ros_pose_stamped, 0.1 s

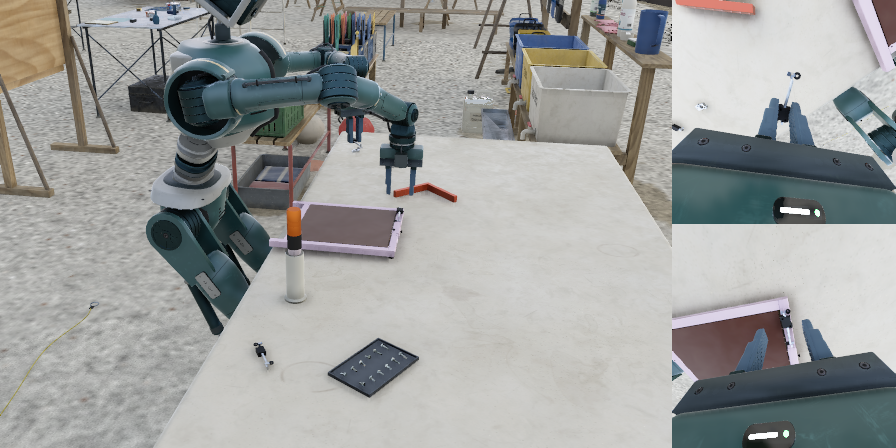R 487 32 89, 1 0 -100, 100 4 1, 49. L 331 242 161, 0 0 -100, -83 -56 0, 16. Base. Camera 602 -1654 738, -15 90 -41, 99 17 1
right_pose: {position: {x: 0.4869, y: 0.0316, z: 0.0890}, orientation: {x: 0.692, y: 0.722, z: 0.003, w: 0.001}}
right_gripper: {position: 0.0494}
left_pose: {position: {x: 0.3309, y: 0.2421, z: 0.1606}, orientation: {x: -0.884, y: 0.467, z: 0.000, w: 0.002}}
left_gripper: {position: 0.0161}
base: {forward: 0.0000, left: 0.0000, turn_left: 0.000}

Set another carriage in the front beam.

right_pose: {position: {x: 0.4826, y: -0.0185, z: 0.0890}, orientation: {x: 0.679, y: 0.734, z: 0.003, w: 0.001}}
right_gripper: {position: 0.0562}
left_pose: {position: {x: 0.3113, y: 0.2004, z: 0.1466}, orientation: {x: -0.856, y: 0.516, z: 0.000, w: 0.002}}
left_gripper: {position: 0.0000}
